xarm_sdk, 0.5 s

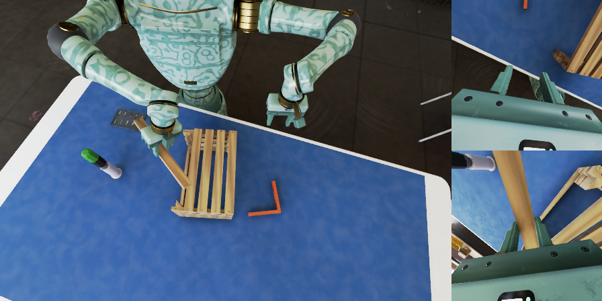R 555 -35 246, 20 -23 -95, -64 71 -31, 30. L 446 354 286, 0 0 -100, 0 -100 0, 53. Base. Camera 833 181 910, -40 0 -92, -5 100 2
right.set_servo_cartesian([554.6, -34.9, 246.4, -162.1, -0.2, -138.1])
right.set_gripper_position(233)
left.set_servo_cartesian([446.5, 353.7, 285.8, -179.9, 0.0, 0.2])
left.set_gripper_position(411)
base.move(0.0, 0.0, 0.0)

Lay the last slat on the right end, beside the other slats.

right.set_servo_cartesian([567.7, -8.9, 235.7, -170.3, -0.1, -157.3])
right.set_gripper_position(0)
left.set_servo_cartesian([446.3, 353.7, 285.8, -180.0, 0.0, 0.2])
base.move(0.0, -0.1, 0.0)
